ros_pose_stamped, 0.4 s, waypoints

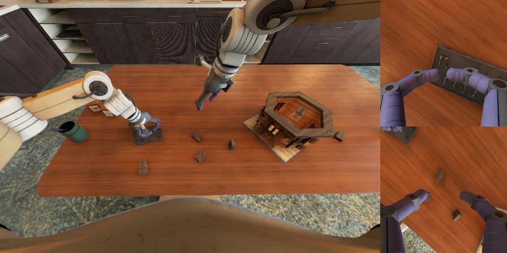R 427 -56 261, 19 19 -96, 71 -70 0, 48, tips 0 -32 146, 0 32 146. L 426 181 61, 11 -25 -96, -59 76 -27, 7, tips 0 12 130, 0 -12 130. Base. Head 0 55. Camera 95 1 586, 57 0 -82, 0 -100 0
right_pose: {position: {x: 0.4267, y: -0.0564, z: 0.2610}, orientation: {x: -0.914, y: -0.383, z: -0.126, w: 0.050}}
right_gripper: {position: 0.0476}
right_thumb: {thumb_x: 0.0000, thumb_y: -0.0325, thumb_z: 0.1457}
right_index: {index_x: 0.0000, index_y: 0.0317, index_z: 0.1463}
left_pose: {position: {x: 0.4263, y: 0.1805, z: 0.0606}, orientation: {x: -0.314, y: 0.939, z: -0.140, w: 0.014}}
left_gripper: {position: 0.0072}
left_thumb: {thumb_x: 0.0000, thumb_y: 0.0121, thumb_z: 0.1299}
left_index: {index_x: 0.0000, index_y: -0.0116, index_z: 0.1304}
base: {forward: 0.0000, left: 0.0000, turn_left: 0.000}
head: {pan: 0.000, tilt: 0.961}

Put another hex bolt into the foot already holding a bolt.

right_pose: {position: {x: 0.4266, y: -0.0568, z: 0.2609}, orientation: {x: -0.914, y: -0.383, z: -0.126, w: 0.050}}
right_gripper: {position: 0.0482}
right_thumb: {thumb_x: 0.0000, thumb_y: -0.0329, thumb_z: 0.1456}
right_index: {index_x: 0.0000, index_y: 0.0325, index_z: 0.1463}
left_pose: {position: {x: 0.4240, y: 0.2268, z: 0.0462}, orientation: {x: -0.168, y: 0.986, z: -0.005, w: 0.001}}
left_gripper: {position: 0.0063}
left_thumb: {thumb_x: 0.0000, thumb_y: 0.0111, thumb_z: 0.1299}
left_index: {index_x: 0.0000, index_y: -0.0114, index_z: 0.1308}
head: {pan: 0.001, tilt: 0.961}
